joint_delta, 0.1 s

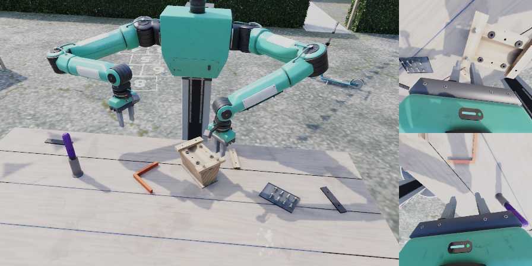R joints 69 57 -72 123 -100 96 3, 478 -253 1012, 0 1 -100, 87 -50 0, 46. L joints 98 33 -119 107 -92 65 -153, 535 146 930, 0 2 -100, -71 -70 -1, 22. Torso joints 703. Base. Camera 1412 95 1659, -81 -4 -59, -7 100 4

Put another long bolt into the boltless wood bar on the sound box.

R502500501500503502500500 L509500494489516526657500 T498
